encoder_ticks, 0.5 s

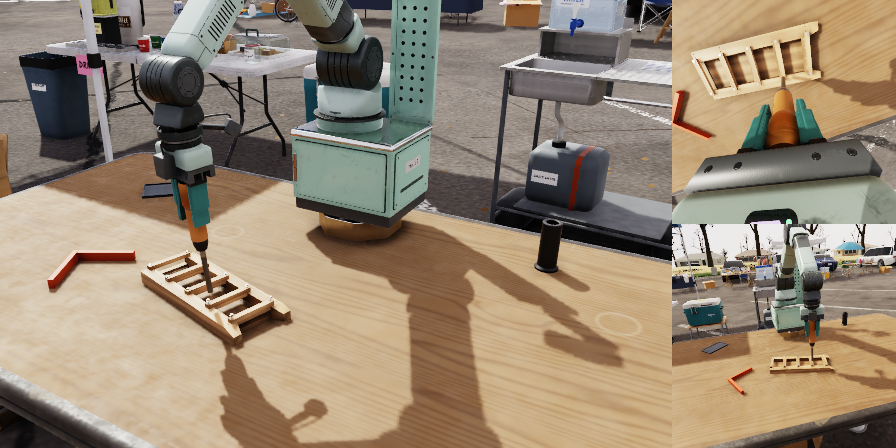R joints -2 42 -4 92 5 49 11, 520 -29 207, -6 2 -100, 27 96 1, 34. Camera 1232 675 616, -78 -47 -40, -52 86 0
2022,2525,2003,3094,2107,2609,2176,34

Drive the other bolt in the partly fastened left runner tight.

2006,2500,1991,3148,2097,2515,2188,0
